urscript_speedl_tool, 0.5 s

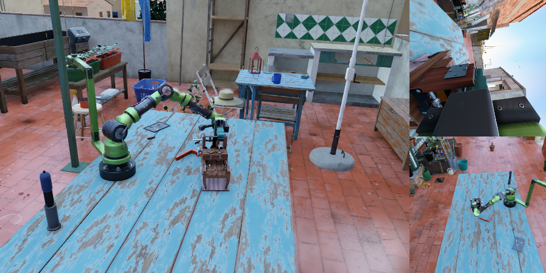R 101 614 1415, 5 1 -100, 3 -100 0, 1. Camera 811, 2 40 92, 100 -4 0

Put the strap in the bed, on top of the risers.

speedl(in_tool([0.001, -0.007, 0.000, 0.00, 0.00, 0.00]), a=5)
rq_move(255)
